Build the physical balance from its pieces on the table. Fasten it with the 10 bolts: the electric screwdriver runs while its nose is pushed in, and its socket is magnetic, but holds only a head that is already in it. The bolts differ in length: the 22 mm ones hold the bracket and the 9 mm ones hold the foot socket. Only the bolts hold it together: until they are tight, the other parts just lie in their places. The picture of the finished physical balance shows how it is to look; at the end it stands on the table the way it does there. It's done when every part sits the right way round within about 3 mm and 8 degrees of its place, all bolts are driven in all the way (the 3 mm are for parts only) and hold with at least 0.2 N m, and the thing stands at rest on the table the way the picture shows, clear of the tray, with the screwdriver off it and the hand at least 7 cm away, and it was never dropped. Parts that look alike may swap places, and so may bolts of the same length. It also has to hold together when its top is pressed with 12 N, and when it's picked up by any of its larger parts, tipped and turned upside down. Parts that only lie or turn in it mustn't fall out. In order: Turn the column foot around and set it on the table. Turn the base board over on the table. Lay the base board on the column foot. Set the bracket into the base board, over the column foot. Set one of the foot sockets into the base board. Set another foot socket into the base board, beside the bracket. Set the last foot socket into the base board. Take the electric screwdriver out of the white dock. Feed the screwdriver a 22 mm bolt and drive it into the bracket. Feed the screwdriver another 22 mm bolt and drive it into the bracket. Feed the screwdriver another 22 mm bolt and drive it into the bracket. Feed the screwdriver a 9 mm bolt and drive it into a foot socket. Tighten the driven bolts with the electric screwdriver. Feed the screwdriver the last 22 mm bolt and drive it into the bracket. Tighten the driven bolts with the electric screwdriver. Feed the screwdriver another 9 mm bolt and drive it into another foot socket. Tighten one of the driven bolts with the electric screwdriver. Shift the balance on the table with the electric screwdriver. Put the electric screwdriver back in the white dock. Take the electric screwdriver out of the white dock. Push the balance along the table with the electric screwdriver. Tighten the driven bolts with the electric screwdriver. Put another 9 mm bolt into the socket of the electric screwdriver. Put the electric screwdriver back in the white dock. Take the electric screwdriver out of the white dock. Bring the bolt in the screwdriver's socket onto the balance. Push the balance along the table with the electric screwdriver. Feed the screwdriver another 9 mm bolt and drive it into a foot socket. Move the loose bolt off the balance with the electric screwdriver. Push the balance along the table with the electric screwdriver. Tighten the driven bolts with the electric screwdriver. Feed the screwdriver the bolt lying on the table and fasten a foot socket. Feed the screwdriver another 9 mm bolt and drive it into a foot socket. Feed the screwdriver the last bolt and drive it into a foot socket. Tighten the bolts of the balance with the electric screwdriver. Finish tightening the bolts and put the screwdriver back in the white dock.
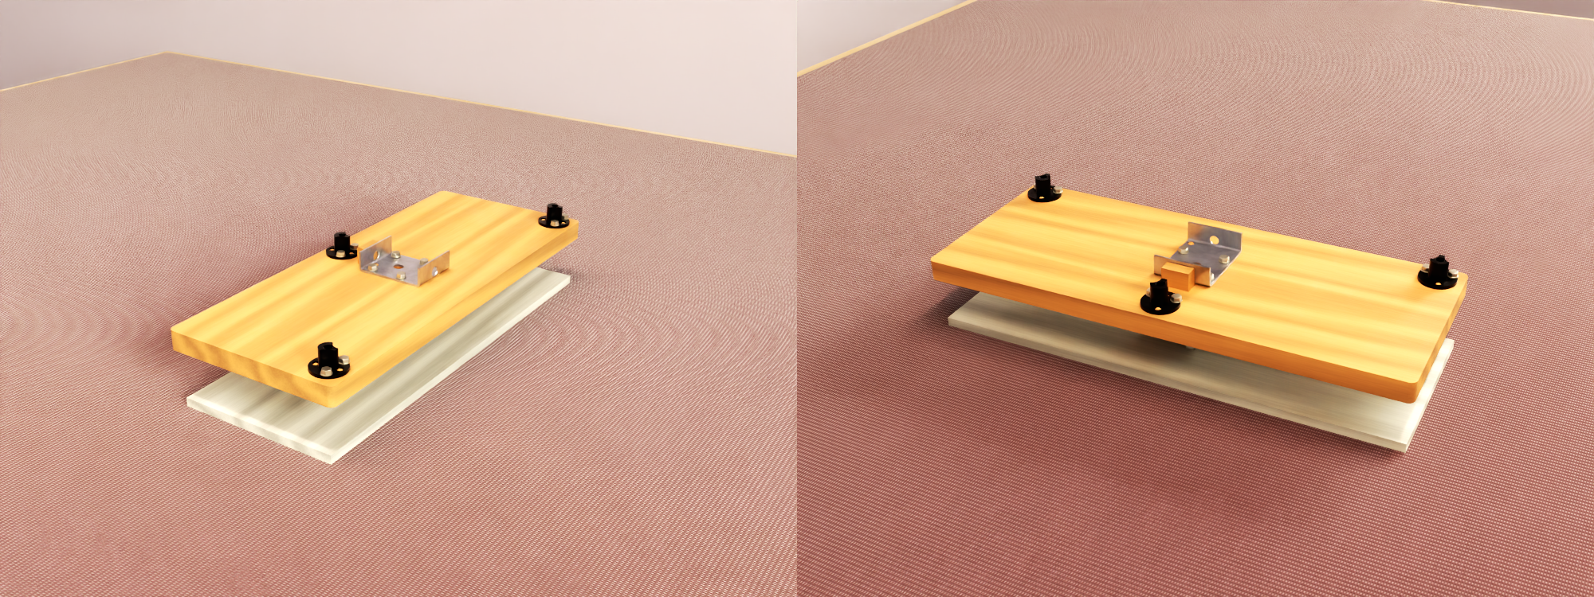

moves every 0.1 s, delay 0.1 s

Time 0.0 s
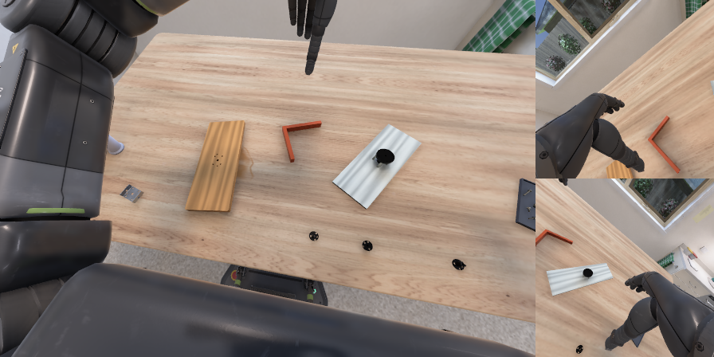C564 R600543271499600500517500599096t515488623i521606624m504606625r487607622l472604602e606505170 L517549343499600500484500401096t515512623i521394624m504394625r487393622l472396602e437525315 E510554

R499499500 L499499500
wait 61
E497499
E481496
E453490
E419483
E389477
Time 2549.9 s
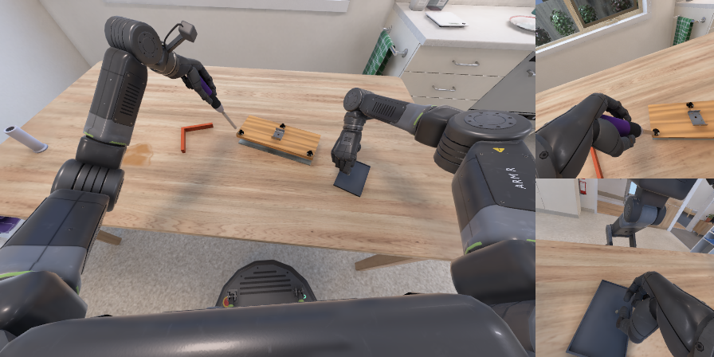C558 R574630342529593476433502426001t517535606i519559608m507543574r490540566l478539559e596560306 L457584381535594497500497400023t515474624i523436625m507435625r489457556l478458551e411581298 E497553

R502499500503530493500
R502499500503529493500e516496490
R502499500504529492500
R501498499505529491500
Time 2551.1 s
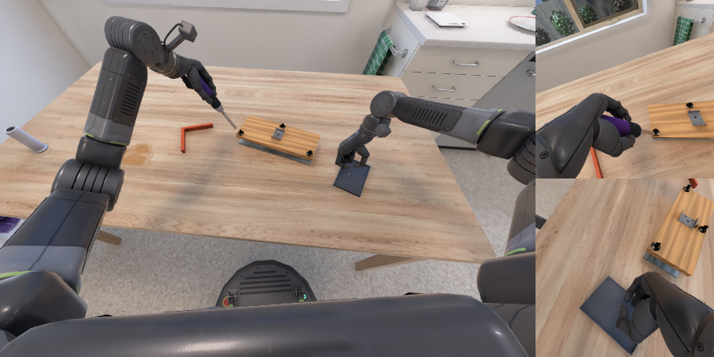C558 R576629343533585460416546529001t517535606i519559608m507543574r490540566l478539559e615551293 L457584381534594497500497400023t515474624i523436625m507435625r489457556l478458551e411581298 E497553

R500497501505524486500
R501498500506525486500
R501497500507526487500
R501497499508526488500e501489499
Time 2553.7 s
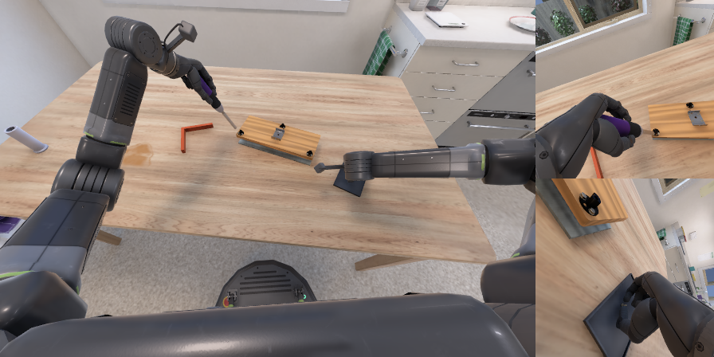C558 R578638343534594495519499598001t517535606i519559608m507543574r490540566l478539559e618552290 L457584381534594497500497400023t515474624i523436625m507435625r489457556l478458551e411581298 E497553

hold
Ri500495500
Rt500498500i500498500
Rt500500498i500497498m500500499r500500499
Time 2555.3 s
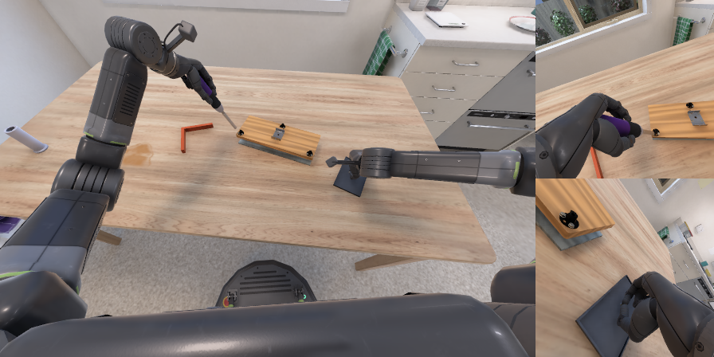C558 R578635342510599499519499598000t518538606i519553608m507544567r490541559l479541554e627552277 L457584381535594497500497400023t515474624i523436625m507435625r489457556l478458551e411581298 E497553

R505497498505500523500
R505498498505500523500
R505499497505500523500
R504499497505500523500
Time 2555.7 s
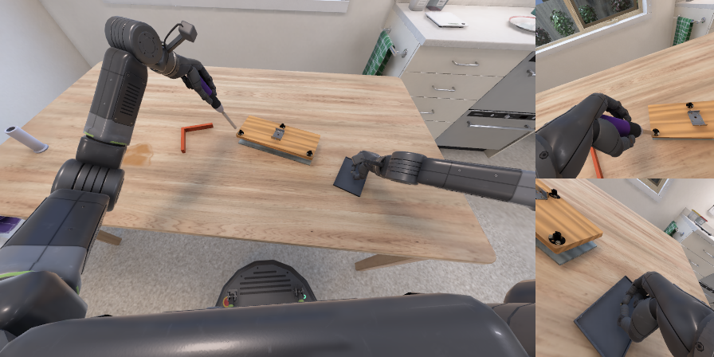C558 R579635342482598505519499598000t517538606i519553608m507544567r490541559l479541554e632552267 L457584381534594497500497400023t515474624i523436625m507435625r489457556l478458551e411581298 E497553

R504499497504499523500
R503499498504499523500
R504500499505500522500
R503502499504500518500
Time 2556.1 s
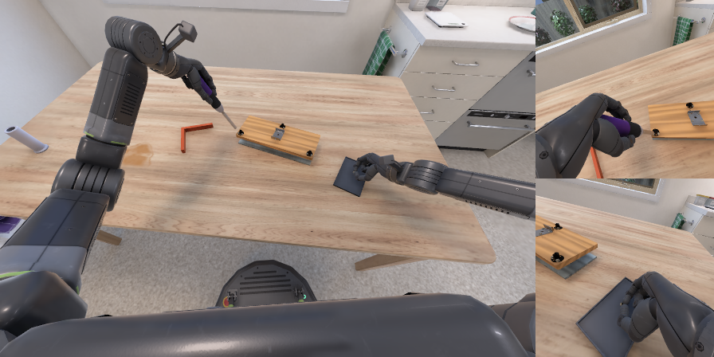C558 R579635342453587510519499598000t517538606i519553608m507544567r490541559l479541554e635553257 L457584381534594497500497400023t515474624i523436625m507435625r489457556l478458551e411581298 E497553

R502504498503500513500
R501505498501500507500
R500506498
R499504500
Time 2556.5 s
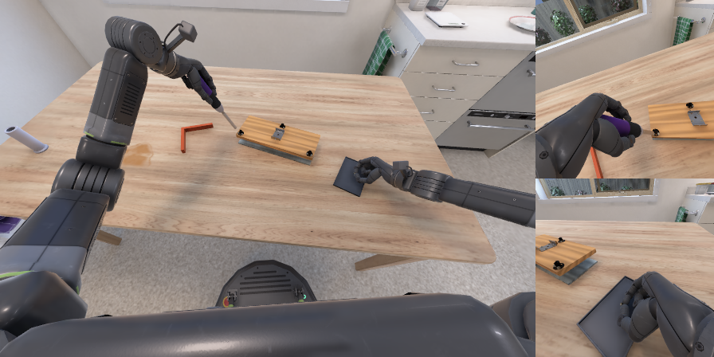C558 R580637342439578513520499598000t517538606i519553608m507544567r490541559l479541554e635556255 L457584381534594497500497400023t515474624i523436625m507435625r489457556l478458551e410581298 E497553

R499503499
Rt500501500i500499500
R499499499t500499500i500501500
hold
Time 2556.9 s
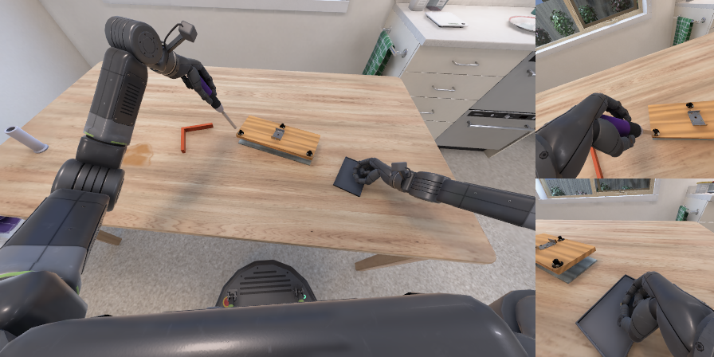C558 R580638342439578513519499598000t517538606i519553608m507544567r490541559l479541554e635557255 L457584381534594497500497400023t515474624i523436625m507435625r489457556l478458551e411581298 E497553

Rt500498500i500502500
Rt500497500i500503500
Rt500496500i499504500
Rt500498500i499505500m500499503r500500502l500499502
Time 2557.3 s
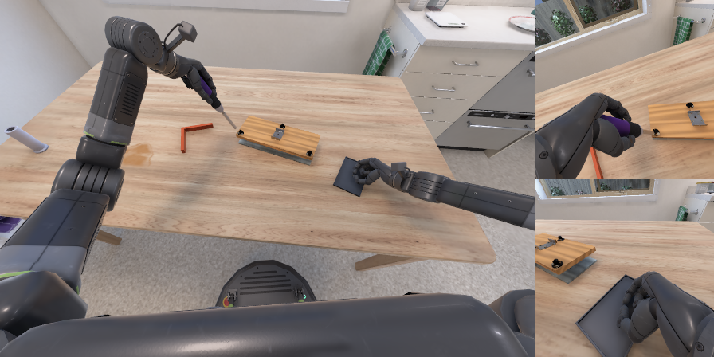C558 R580638342439578513519499598000t517535606i519556608m507544567r490541559l479541554e635557255 L457584381534594497500497400023t515474624i523436625m507435625r489457556l478458551e410581298 E497553

Rm500499505r500498503l500498503
Rm500500505r500498504
Rm500499503l501499503
R500496499m499500502r500500502
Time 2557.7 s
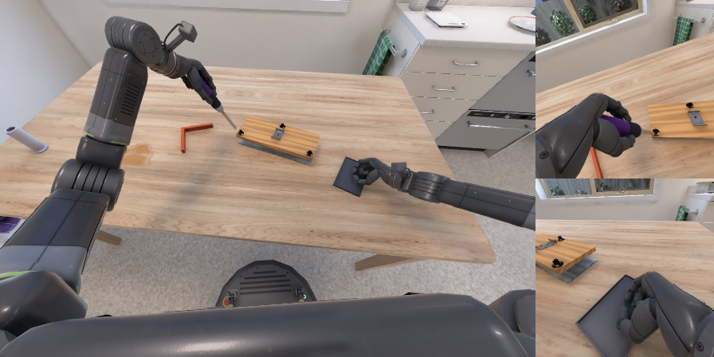C558 R580638342439578513519499598003t517534606i518560608m507544572r490540563l478539557e635557255 L457584381534594497500497400023t515474624i523436625m507435625r489457556l478458551e410581298 E497553

R500493499m499500502r500500502
R499488499l500500501
R498484499500500498500r500501501
R497482500499500492500
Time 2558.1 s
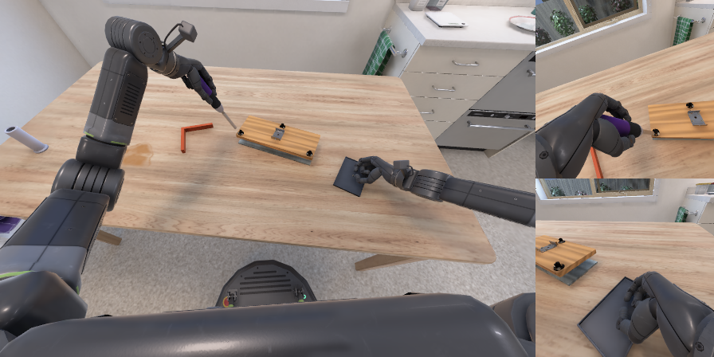C558 R580635342440579513520499598003t517534606i518560608m506543574r491539565l479539559e636555255 L457584381534594497500497400023t515474624i523436625m507435625r489457556l478458551e410581298 E497553

R497484500497500485500
R496486499495500478500
R494488499494500473500
R494489500494500471500
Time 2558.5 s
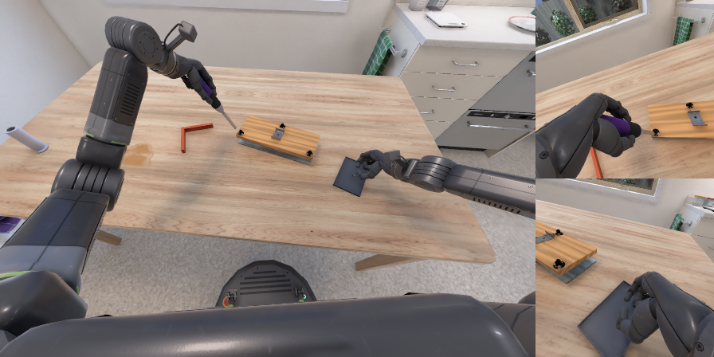C558 R580630342459591509520499598003t517534606i518560608m506543574r491540565l479539559e636551255 L457584381534594497500497400023t515474624i523436625m507435625r489457556l478458551e410581298 E497553

R494490501494500471500e489490534
R496492500495500476500
R497493500496500482500
R499496499498500490500
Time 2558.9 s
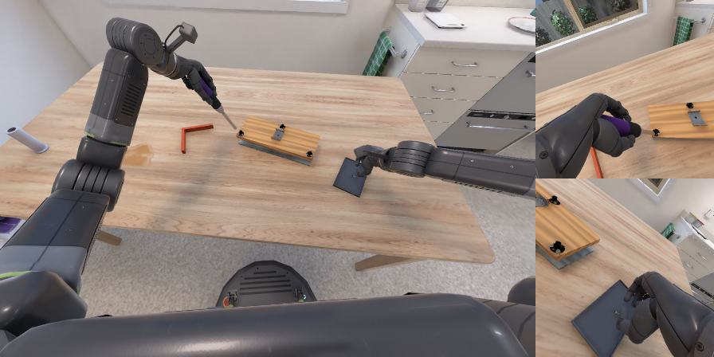C558 R580627342496600500520500598003t517534606i518560608m506543574r491540565l479539559e631548268 L457585381534594497500497400023t515474624i523436625m507435625r489457556l478458551e411581298 E497553

hold
hold
hold
hold
hold
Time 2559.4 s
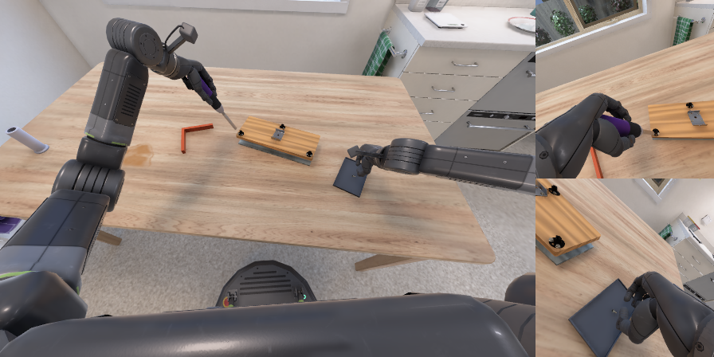C558 R580627342499600500519500598003t517534606i518560608m506543574r491540565l479539559e631548270 L457584381534594497500497400023t515474624i523436625m507435625r489457556l478458551e411581298 E497553

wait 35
R500499499500500502500
R501501499501499504500i500499500
R503503498502499508500
R506505498503499512500
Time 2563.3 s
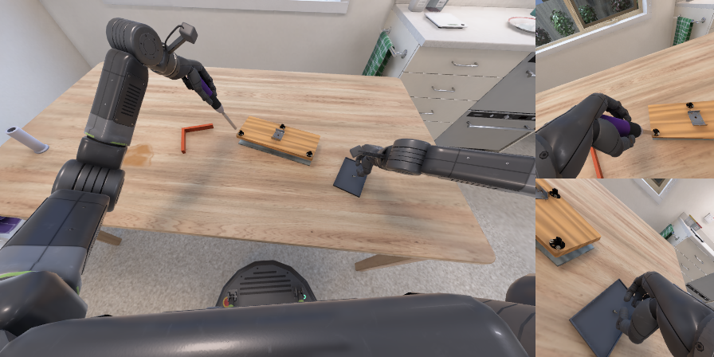C558 R580628342496600501518500598003t517534606i518560608m506543574r491540565l479539559e631548268 L457584381534594497500497400023t515474624i523436625m507435625r489457556l478458551e411581298 E497553

R507505497503498515500
R507505497504498516500t500501500
R506504498504499513500
R504503498503499509500
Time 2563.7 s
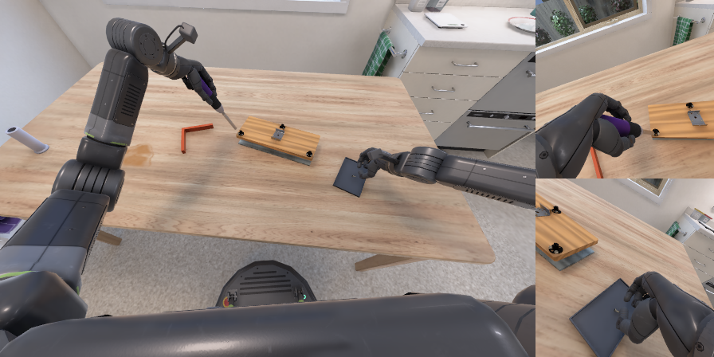C558 R582630341474596506516499599002t517534606i518560608m506543574r491540565l479539559e635551258 L457584381534594497500497400023t515474624i523436625m507435625r489457556l478458551e411581298 E497553

R502500498501499505500
hold
hold
hold
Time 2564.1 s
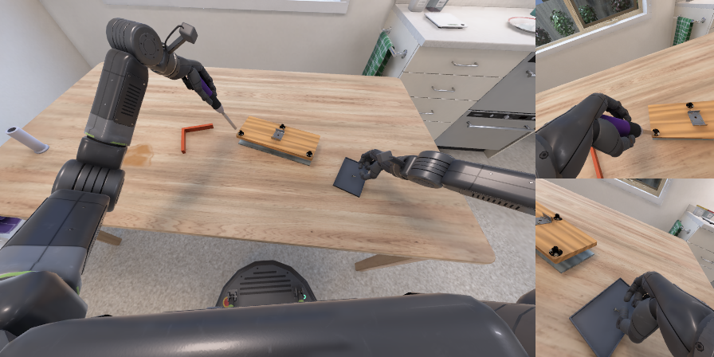C558 R583631341469595506516499599002t517535606i518560608m506543574r491540565l479539559e635551256 L457584381534594497500497400023t515474624i523436625m507435625r489457556l478458551e410581298 E497553

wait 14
R499500499
R498502499
R498506500500499501500
R497510500501498501500
R497513499501497500500
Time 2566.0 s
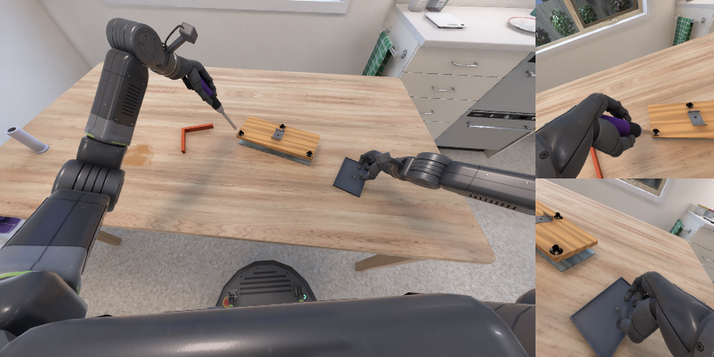C558 R582633341469595506515499599002t517535606i518560608m506543574r491540565l479539559e635551257 L457584381534594497500497400023t515474624i523436625m507435625r489457556l478458551e411581298 E497553

R497514499
R498511499500498500500
R499507499
R499504499
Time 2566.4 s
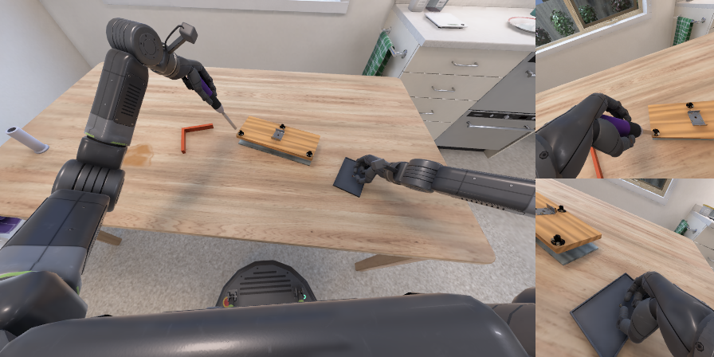C558 R581638341468595505512498599002t517535606i518560608m506543574r491540565l479539559e634553260 L457584381534594497500497400023t515474624i523436625m507435625r489457556l478458551e411581298 E497553

hold
R499499499
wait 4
R499499499
R499500499
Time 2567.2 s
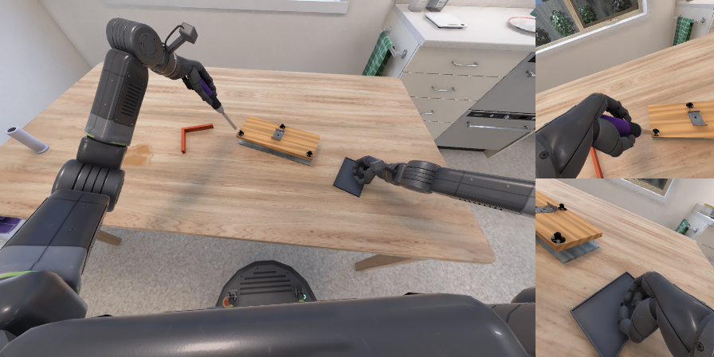C558 R581639341468595505512498599002t517535606i518560608m506543574r491540565l479539559e634553261 L457584381534594497500497400023t515474624i523436625m507435625r489457556l478458551e411581298 E497553

R499501499
R500501499
R500501499
R499501499
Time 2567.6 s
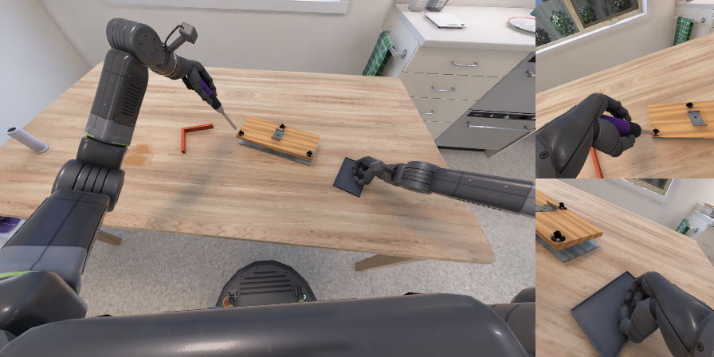C558 R581640341468595505512498599002t517535606i518560608m506543574r491540565l479539559e634553261 L457584381534594497500497400023t515474624i523436625m507435625r489457556l478458551e411581298 E497553

hold
R499499499
hold
hold
Ri500499500
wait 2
Rt500499501i500499499
hold
R500501499i500498500
Rt500504500i500495500
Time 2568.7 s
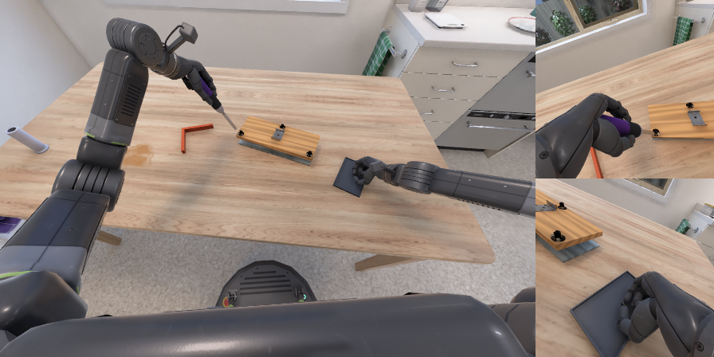C558 R581640341468595505512498599001t517535606i518559608m506543574r491540565l479539559e634553261 L457584381534594497500497400023t515474624i523436625m507435625r489457556l478458551e411581298 E497553

hold
Ri501495500
Ri501495500
Rt500498501i500500501
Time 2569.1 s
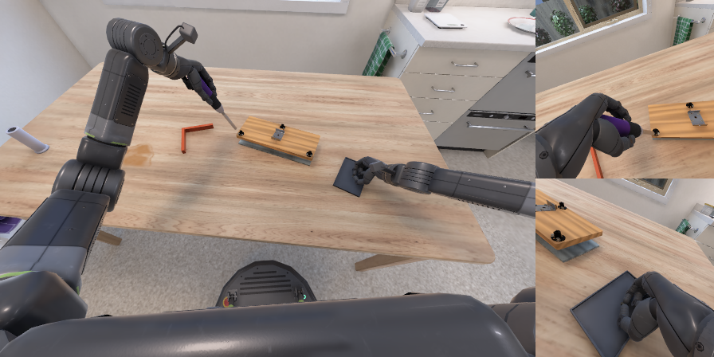C558 R581640342468595505512498599000t518538606i519555608m506543574r491540565l479539559e634553261 L457584381534594497500497400023t515474624i523436625m507435625r489457556l478458551e411581298 E497553

R499501499t500500499i500498499l500501500
Rt500502499i500497498m500500497r499500497l500501498
Ri500497499
R500498499m500500497r500500497l501500497
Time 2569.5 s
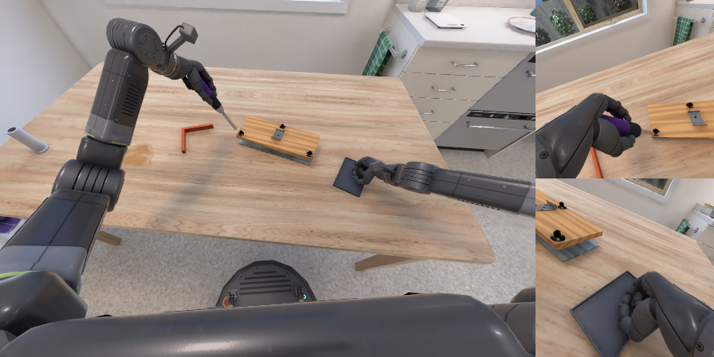C558 R581640342468595505512498599000t518539605i519552607m506543573r490540565l479539559e634553261 L457584381534594497500497400023t515474624i523436625m507435625r489457556l478458551e411581298 E497553

R500495499m500500497r500500497l501500498
R500492499m500500497l500500498
R499491498t500503499m500500497r500501498l500501498
R498492498m500501498
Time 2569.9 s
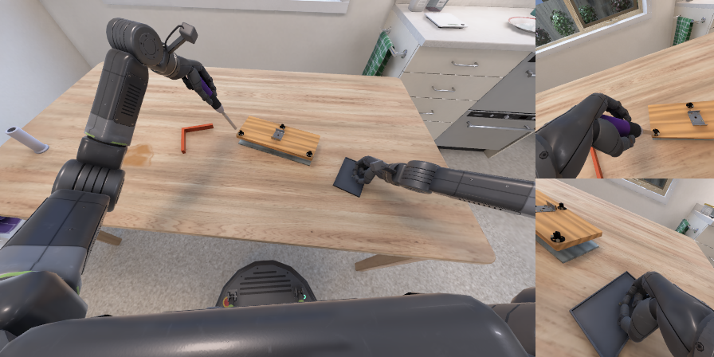C558 R581639341468595505512498599000t518538606i519552607m506543569r490540561l479540555e634553260 L457584381534594497500497400023t515474624i523436625m507435625r489457556l478458551e411581298 E497553

R498493499r500501499l500501499
Rr500501499
R499497500
R499498499
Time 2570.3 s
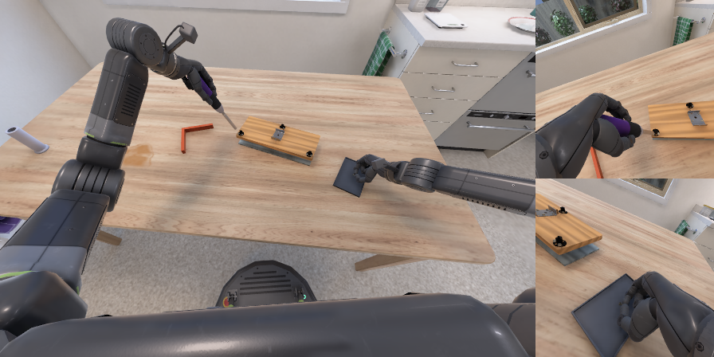C558 R581637341468595505512498599000t518539606i519552608m506544567r490541559l478541554e635552259 L457584381534594497500497400023t515474624i523436625m507435625r489457556l478458551e411581298 E497553

hold
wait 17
L499498498
R496498499 L500498495499500498500
R492498499 L502499490499499496500
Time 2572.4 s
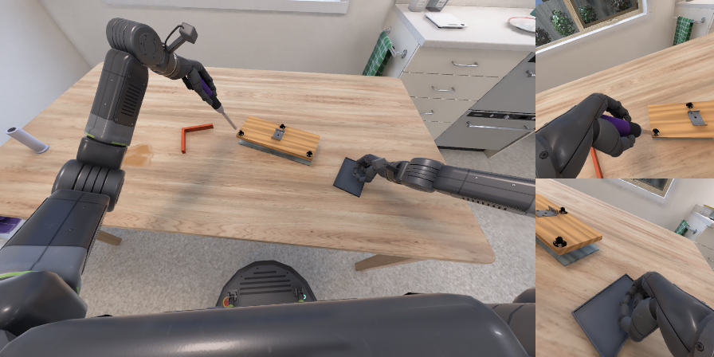C558 R581637341468595505512498599000t518539606i519552608m506544567r490542559l478541554e635552259 L457584381535594497500497400023t515474624i523436625m507435625r489457556l478458551e411581298 E497553

R486498499 L504500483498498494500
R480499498 L507502476497498492500
R473498498500499501500 L510504469495497489500
R468499498 L513506464494497486500
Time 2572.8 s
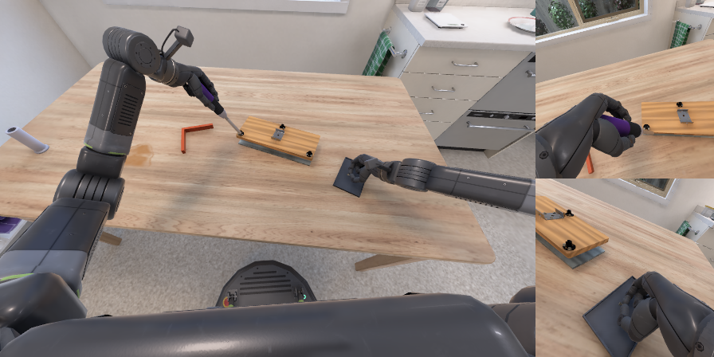C558 R575637341468595505512498599000t518539606i519552608m506544567r490542559l478541554e634553262 L460585374543590495502493400023t515474624i523436625m507435625r489457556l478458551e409585295 E497553

R465499498501499501500 L512510461493496484500t503475492
R465499497501498501500 L509515461493496483500
R464498497e489504523 L504523463492496482500
R464499497500499501500 L500529466492495481500
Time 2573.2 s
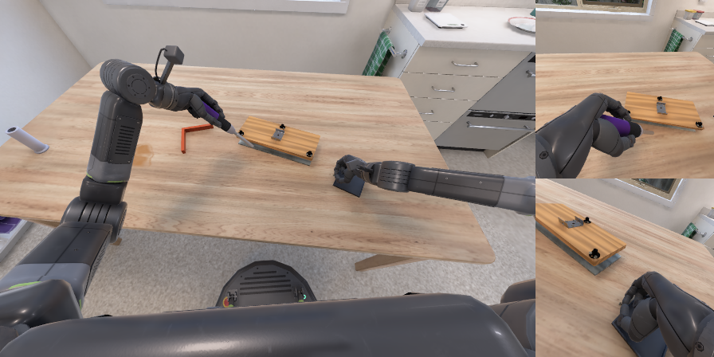C558 R561637340467594505509498600000t518539606i519552608m506544567r490542559l478541554e631556269 L465590358562578490505484401023t515474624i523436625m507435625r489457556l478458551e407596286 E497553

R464499498500499501500 L497534468492495480500
R465500497500499501500 L496536470492496481500
R466499498500499501500 L497535473494497483500
R466499498500499501500 L500531478496498485500
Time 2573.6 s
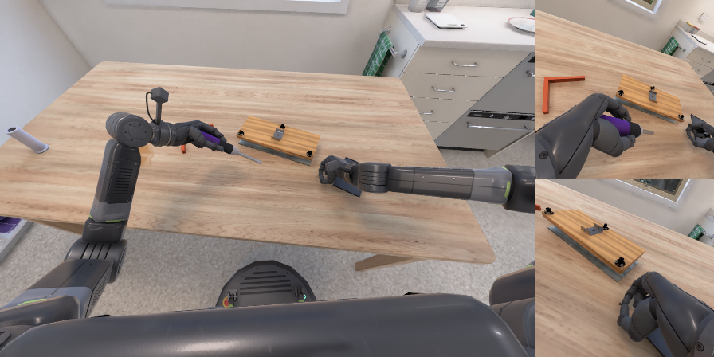C558 R547637340465594504508498600000t518539606i519552608m506544567r490542559l478541554e626558279 L465604346581557487506471404023t515474624i523436625m507435625r489457556l478458551e405611267 E497553

R465498498e481506525 L502528484499499488500
R464499497500498501500 L504526489501501490500
R464499498 L505523493503502492500t502475492
R465500499500499501500 L505520497505502494500
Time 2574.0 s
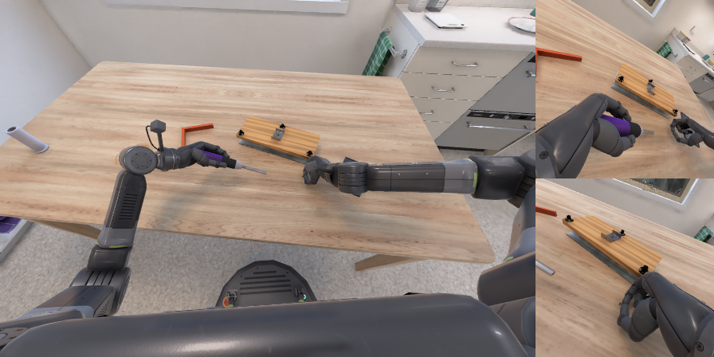C558 R533637339464593504506499600000t518539606i519552608m506544567r490542559l478541554e619561288 L467615340589543487501470405023t515474624i523436625m507435625r489457556l478458551e407619253 E497553

R465499498501499501500e476508521 L504517499506502495500
R465499497 L505516499506502495500
R468501497500499501500 L504513499505501496500
R471504498500499501500 L503510499504501497500
